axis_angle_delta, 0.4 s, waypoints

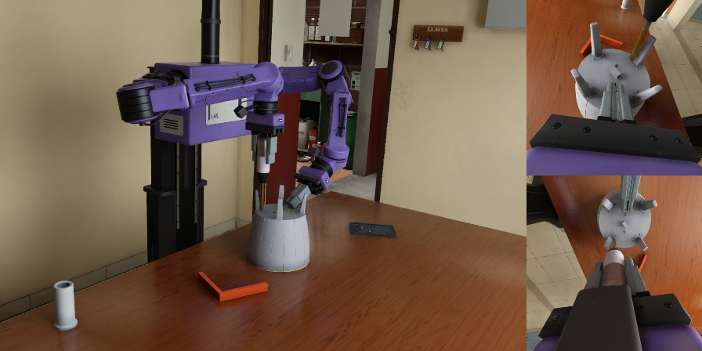R 431 -185 296, 0 0 -100, 100 2 0, 35. L 475 -100 160, -14 -81 -57, -99 17 0, 2. Base. Camera 1288 -1297 619, -59 77 -26, 79 62 4

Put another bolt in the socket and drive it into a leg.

right position: 0.1 -0.3 0.1; rotation: 0.08 -0.59 0.80 0.8; gripper: 2.6
left position: 0.0 0.0 -0.3; rotation: 0.98 0.18 -0.09 0.3; gripper: 0.6
base: 0.0 0.0 0.0
